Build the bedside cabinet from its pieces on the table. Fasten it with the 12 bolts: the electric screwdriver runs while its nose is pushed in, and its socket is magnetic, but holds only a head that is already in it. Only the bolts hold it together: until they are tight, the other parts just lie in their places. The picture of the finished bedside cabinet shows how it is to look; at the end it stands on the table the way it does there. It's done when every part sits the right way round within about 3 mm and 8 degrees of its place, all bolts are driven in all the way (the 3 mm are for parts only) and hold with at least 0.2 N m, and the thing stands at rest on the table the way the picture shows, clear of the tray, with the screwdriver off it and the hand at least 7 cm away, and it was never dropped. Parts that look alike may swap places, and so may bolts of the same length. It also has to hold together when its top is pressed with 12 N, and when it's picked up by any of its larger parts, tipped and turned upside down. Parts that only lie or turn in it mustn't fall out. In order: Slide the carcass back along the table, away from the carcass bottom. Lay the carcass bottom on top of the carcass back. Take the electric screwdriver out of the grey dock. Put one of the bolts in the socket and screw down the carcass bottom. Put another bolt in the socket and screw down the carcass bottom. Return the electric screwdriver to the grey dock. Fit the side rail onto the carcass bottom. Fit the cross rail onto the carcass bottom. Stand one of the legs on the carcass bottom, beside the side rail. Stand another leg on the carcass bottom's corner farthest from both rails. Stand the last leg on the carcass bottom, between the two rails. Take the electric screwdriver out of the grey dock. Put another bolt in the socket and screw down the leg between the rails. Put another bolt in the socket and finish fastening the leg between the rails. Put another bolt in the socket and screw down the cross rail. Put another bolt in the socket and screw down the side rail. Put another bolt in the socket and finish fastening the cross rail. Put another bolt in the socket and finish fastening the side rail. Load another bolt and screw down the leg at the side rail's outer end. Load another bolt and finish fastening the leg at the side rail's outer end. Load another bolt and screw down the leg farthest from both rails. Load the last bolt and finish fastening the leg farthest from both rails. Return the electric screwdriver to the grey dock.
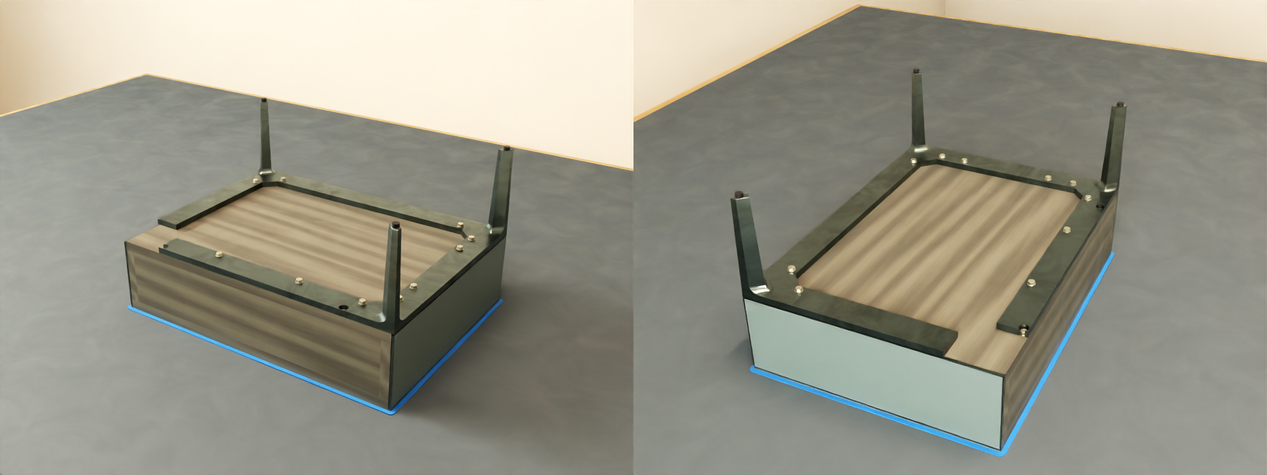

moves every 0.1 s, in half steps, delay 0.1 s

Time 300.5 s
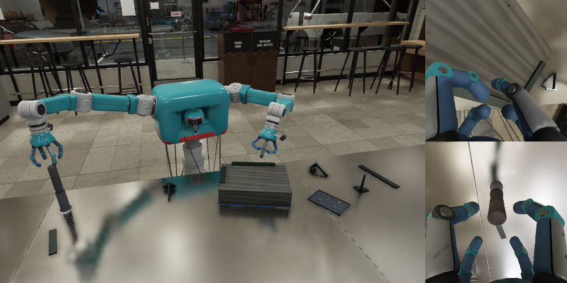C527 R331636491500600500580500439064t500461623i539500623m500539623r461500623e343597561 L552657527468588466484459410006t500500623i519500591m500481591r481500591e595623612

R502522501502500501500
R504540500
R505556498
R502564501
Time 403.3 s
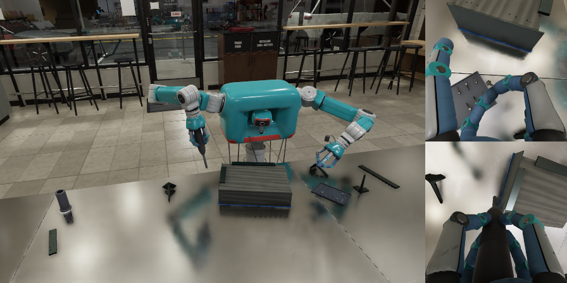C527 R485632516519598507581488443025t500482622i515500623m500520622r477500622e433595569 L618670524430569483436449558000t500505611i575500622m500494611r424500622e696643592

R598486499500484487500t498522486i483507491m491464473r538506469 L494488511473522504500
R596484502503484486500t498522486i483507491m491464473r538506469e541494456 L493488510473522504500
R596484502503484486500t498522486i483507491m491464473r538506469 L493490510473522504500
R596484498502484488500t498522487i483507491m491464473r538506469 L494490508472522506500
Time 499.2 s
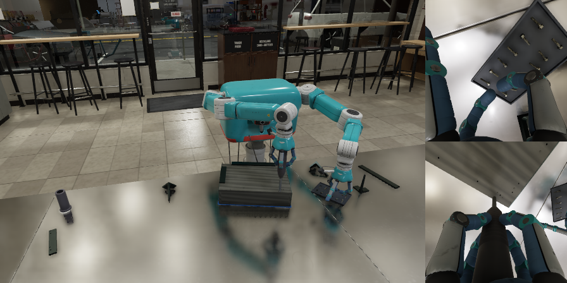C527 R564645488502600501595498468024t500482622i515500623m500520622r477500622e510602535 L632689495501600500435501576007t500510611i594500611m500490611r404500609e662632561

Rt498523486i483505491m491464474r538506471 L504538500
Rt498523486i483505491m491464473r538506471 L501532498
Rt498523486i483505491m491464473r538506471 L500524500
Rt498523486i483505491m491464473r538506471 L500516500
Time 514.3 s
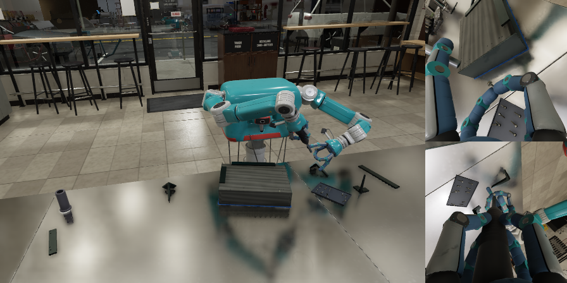C527 R589626513548579537569440540024t500482622i515500623m500520622r477500622e508607533 L614664528415550486483500599000t500505611i575500622m500494611r425500622e695650598

Rt498523486i483504491m491464473r538506471
Rt498523486i483504491m491464473r538506471
Rt498523486i483504491m491464473r538506471
Rt498523486i483504491m491464473r538506471
Rt498523486i483504491m491464473r538506471
Rt498523486i483504491m491464473r538506471
Rt498523486i483504491m491464473r538506471
Rt498523486i483504491m491464473r538506471
Rt498523486i483504491m491464473r538506471
Rt498523486i483504491m491464473r538506471
Rt498523486i483504491m491464473r538506471
Rt498523486i483504491m491464473r538506471
Rt498523486i483504491m491464473r538506471
Rt498523486i483504491m491464473r538506471
Rt498523486i483504491m491464473r538506471
Rt498523486i483504491m491464473r538506472
Rt498523486i483504491m491464473r538506472
Rt498523486i483504491m491464473r538506471
Rt498523486i483504491m491464473r538506471
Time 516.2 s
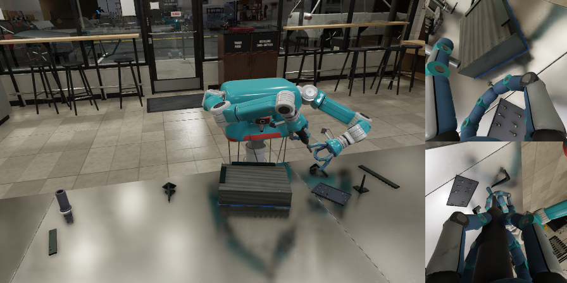C527 R589626513548579537569440540024t500482622i515500623m500520622r477500622e508607533 L614664528415550486483500599000t500505611i575500622m500494611r425500622e695650598

Rt498523486i483504491m491464473r538506472
Rt498523486i483504491m491464473r538506472
Rt498523486i483504491m491464473r538506472
Rt498523486i483504491m491464473r538506472
Rt498523486i483504491m491464473r538506472
Rt498523486i483504491m491464473r538506472
Rt498523486i483504491m491464473r538506472
Rt498523486i483504491m491464473r538506472
Rt498523486i483504491m491464473r538506472
Rt498523486i483504491m491464473r538506472
Rt498523486i483504491m491464473r538506472
Rt498523486i483504491m491464473r538506472
Rt498523486i483504491m491464473r538506472
Rt498523486i483504491m491464473r538506472
Rt498523486i483504491m491464473r538506472
Rt498523486i483504491m491464473r538506472
Rt498523486i483504491m491464473r538506472
Rt498523486i483504491m491464473r538506472
Rt498523486i483504491m491464473r538506472
Rt498523486i483504491m491464473r538506472
Rt498523486i483504491m491464473r538506472
Rt498523486i483504491m491464473r538506472
Rt498523486i483504491m491464473r538506472
Rt498523486i483504491m491464473r538506472
Rt498523486i483504491m491464473r538506472
Rt498523486i483504491m491464473r538506472
Rt498523486i483504491m491464473r538506472
Rt498523486i483504491m491464473r538506472
Rt498523486i483504491m491464473r538506472
Rt498523486i483504491m491464473r538506472
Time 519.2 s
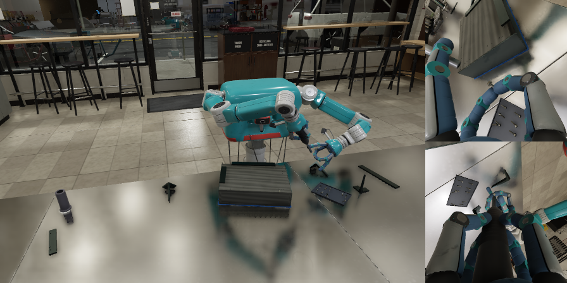C527 R589626513548579537569440540024t500482622i515500623m500520622r477500622e508607533 L614664528415550486483500599000t500505611i575500622m500494611r425500622e695650598

Rt498523486i483504491m491464473r538506472
Rt498523486i483504491m491464473r538506472
Rt498523486i483504491m491464473r538506472
Rt498523486i483504491m491464473r538506472
Rt498523486i483504491m491464473r538506472
Rt498523486i483504491m491464473r538506472
Rt498523486i483504491m491464473r538506472
R501496503500502500500t498523486i483504491m491464473r538506472
R503498504502504501500t498523486i483504491m491464473r538506472
R503500504505508503500t498523486i483504491m491464473r538506472
R506502505508514506500t498523486i483504491m491464473r538506472
R508502506511518508500t498523486i483504491m491464473r538506472
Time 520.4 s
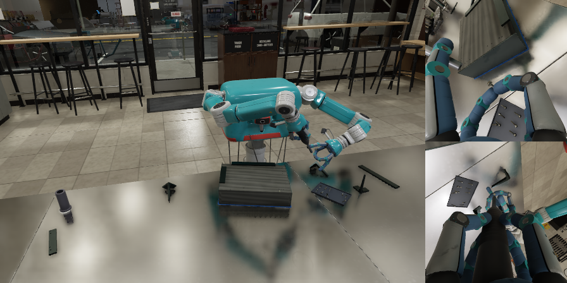C527 R590627513548579537571440536024t500482622i515500623m500520622r477500622e508608533 L614664528415550486483500599000t500505611i575500622m500494611r425500622e695650598

R511502508513522509500t498523486i483504491m491464473r538506472
R511504508513524509500t498523486i483504491m491464473r538506472e502496501
R510504507513522509500t498523486i483504491m491464473r538506472 Le498506499
R506500505510516507500t498523486i483504491m491464473r538506472e502498501
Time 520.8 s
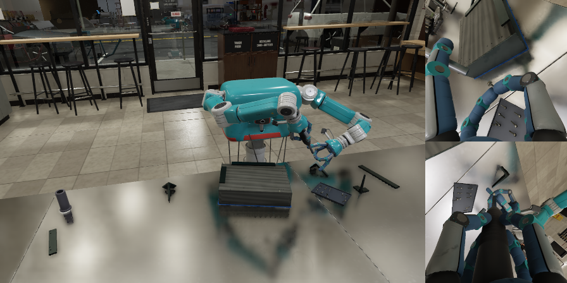C527 R592628514549579537580442518024t500482622i515500623m500519622r477500622e509608533 L614664528415550486484500599000t500505611i575500622m500494611r425500622e695650598

R504504502506510505500t498523486i483504491m491464473r538506472
R502490501504506502500t498523486i483504491m491464473r538506472
R499494506t498523486i483504491m491464473r538506472
Rt498523486i483504491m491464473r538506472
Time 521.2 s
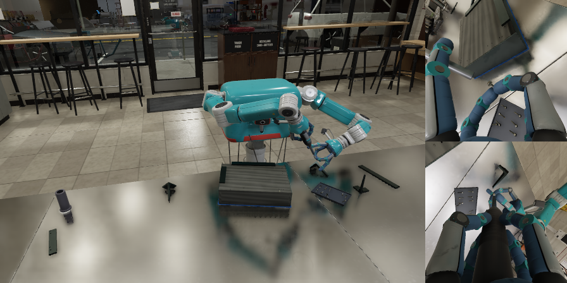C527 R593629515549579537583445507024t500482622i515500623m500519622r477500622e510608534 L614664528415550486484500599000t500505611i575500622m500494611r425500622e695651597

Rt498523486i483504491m491464473r538506472
Rt498523486i483504491m491464473r538506472
Rt498523486i483504491m491464473r538506472
Rt498523486i483504491m491464473r538506472
Rt498523486i483504491m491464473r538506472
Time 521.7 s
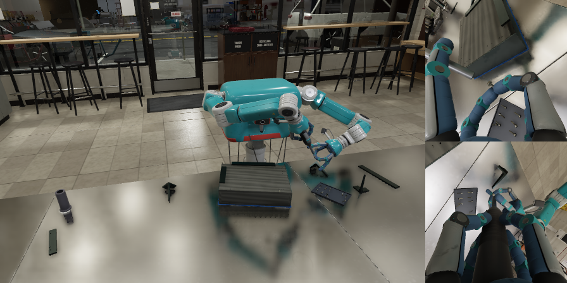C527 R593629515549579537583445508024t500482622i515500623m500519622r477500622e510608534 L614664528415550486483500599000t500505611i575500622m500494611r425500622e695651598

Rt498523486i483504491m491464473r538506472
Rt498523486i483504491m491464473r538506472
Rt498523486i483504491m491464473r538506472
Rt498523486i483504491m491464473r538506472
Rt498523486i483504491m491464473r538506472
Rt498523486i483504491m491464473r538506472
Rt498523486i483504491m491464473r538506472
Rt498523486i483504491m491464473r538506472
Rt498523486i483504491m491464473r538506472
Rt498523486i483504491m491464473r538506472
Rt498523486i483504491m491464473r538506472
Rt498523486i483504491m491464473r538506472
Rt498523486i483504491m491464473r538506472
Rt498523486i483504491m491464473r538506472
Rt498523486i483504491m491464473r538506472
Rt498523486i483504491m491464473r538506472
Rt498523486i483504491m491464473r538506472
Rt498523486i483504491m491464473r538506472
Rt498523486i483504491m491464473r538506472
Rt498523486i483504491m491464473r538506472
Rt498523486i483504491m491464473r538506472
Rt498523486i483504491m491464473r538506472
Rt498523486i483504491m491464473r538506472
Rt498523486i483504491m491464473r538506472
Rt498523486i482504491m491464473r538506472
Rt498523486i482504491m491464473r538506472
Rt498523486i483504491m491464473r538506472
Rt498523486i482504490m491464473r538506472
Rt498523486i482504490m491464473r538506472
Rt498523486i482504490m491464473r538506472
Rt498523486i482504490m491464473r538506472
Rt498523486i482504490m491464473r538506472
Rt498523486i482504490m491464473r538506472
Rt498523486i482504490m491464473r538506472
Rt498523486i482504490m491464473r538506472
Rt498523486i482504490m491464473r538506472
Rt498523486i482504490m491464473r538506472
Rt498523486i482504490m491464473r538506472
Rt498523486i482504490m491464473r538506472
Rt498523486i482504490m491464473r538506472
Rt498523486i482504490m491464473r538506472
Rt498523486i482504490m491464473r538506472
Rt498523486i482504490m491464473r538506472
Rt498523486i482504490m491464473r538506472
Rt498523486i482504490m491464473r538506472
Rt498523486i482504490m491464473r538506472
Rt498523486i482504490m491464473r538506472
Rt498523486i482504490m491464473r538506472
Rt498523486i482504490m491464473r538506472
Rt498523486i482504490m491464473r538506472
Rt498523486i482504490m491464473r538506472
Rt498523486i482504490m491464473r538506472
Rt498523486i482504490m491464473r538506472
Rt498523486i482504490m491464473r538506472
Rt498523486i482504490m491464473r538506472
Rt498523486i482504490m491464473r538505472
Rt498523486i482504490m491464473r538505472
Rt498523486i482504490m491464473r538505472
Rt498523486i482504490m491464473r538505472
Rt498523486i482504490m491464473r538505472
Rt498523486i482504490m491464473r538505472
Rt498523486i482504490m491464473r538505472
Rt498523486i482504490m491464473r538505472
Rt498523486i482504490m491464473r538505472
Rt498523486i482504489m491464473r538505472
Rt498523486i482504489m491464473r538505472
Rt498523486i482504490m491464473r538505472
Rt498523486i482504490m491464473r538505472 L499496502
Rt498523486i482504490m491464473r538505472 L497490501502502501500
Rt498523486i482504490m491464473r538505472 L496484500504502502500
Rt498523486i482504490m491464473r538505472 L494484499506502501500
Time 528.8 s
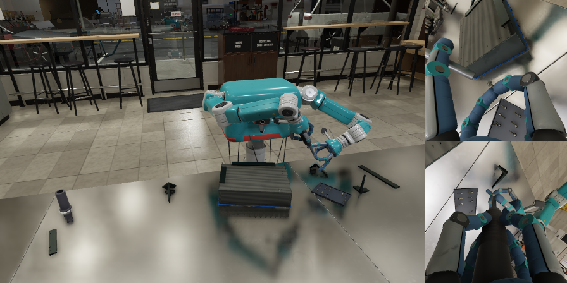C527 R593629515549579537583445508024t500482622i515500623m500519622r477500622e510608533 L614663528414550487484499599000t500505611i575500622m500494611r425500622e695651596

Rt498523486i482504490m491464473r538505472 L492486498508502502500
Rt498523486i482504490m491464473r538505472 L492488498508504502500
Rt498523486i482504490m491464473r538505472 L496490500506504501500
Rt498523486i482504490m491464473r538505472 L497490501504502500500
